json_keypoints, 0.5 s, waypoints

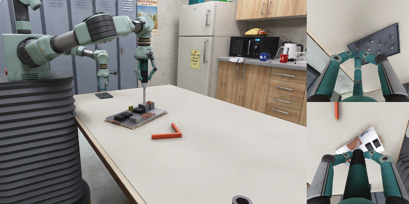R 501 -356 234, 1 1 -100, -77 64 0, 27, tips 0 -22 146, 19 12 146, -17 10 146. L 514 320 46, 0 -1 -100, 6 -100 1, 8, tips 0 12 147, 10 -6 147, -10 -6 147. Base. Camera -10 -1335 421, 48 83 -27, 87 -50 1
{"right": {"points": [500.1, -357.3, 353.7, 519.5, -370.8, 233.7, 483.5, -340.9, 233.7], "thumb": [0.0, -21.8, 145.8], "index": [18.9, 11.9, 145.8], "middle": [-17.1, 10.5, 146.0]}, "left": {"points": [514.6, 320.8, 165.9, 515.1, 306.2, 46.0, 513.3, 333.8, 45.8], "thumb": [0.0, 11.8, 146.7], "index": [10.0, -6.2, 146.6], "middle": [-10.3, -5.9, 147.0]}, "base": [0.0, 0.0, 0.000]}

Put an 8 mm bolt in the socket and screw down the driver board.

{"right": {"points": [500.1, -358.8, 334.5, 513.9, -367.8, 214.5, 489.2, -347.2, 214.4], "thumb": [0.0, 8.1, 127.7], "index": [-18.1, -12.0, 112.8], "middle": [16.9, -7.5, 121.0]}, "left": {"points": [514.1, 321.5, 148.7, 514.7, 307.5, 28.7, 514.3, 335.5, 28.7], "thumb": [0.0, 11.9, 146.7], "index": [10.2, -6.5, 147.2], "middle": [-10.6, -6.0, 147.1]}, "base": [0.0, 0.2, 0.000]}
